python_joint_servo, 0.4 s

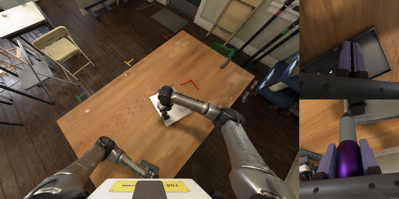R joints 47 28 -74 102 62 -102 41, 404 -109 208, -24 -12 -96, 48 -88 -1, 36. L joints 22 8 -124 100 29 -90 -120, -28 39 20, -14 28 -95, 89 46 0, 2. Torso joints 520. Base. Head 0 69. Camera 216 0 883, 36 0 -93, 0 -100 0
right.servo_j([0.819, 0.482, -1.294, 1.772, 1.077, -1.784, 0.707])
right.gripper.move(0.036)
left.servo_j([0.381, 0.143, -2.169, 1.748, 0.509, -1.579, -2.103])
left.gripper.move(0.002)
torso.move(0.520)
base.move(0.000, 0.000, 0.000)
head.move(0.002, 1.200)

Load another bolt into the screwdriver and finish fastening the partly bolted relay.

right.servo_j([0.820, 0.482, -1.295, 1.768, 1.076, -1.786, 0.705])
right.gripper.move(0.000)
left.servo_j([0.379, 0.142, -2.170, 1.741, 0.511, -1.576, -2.105])
left.gripper.move(0.000)
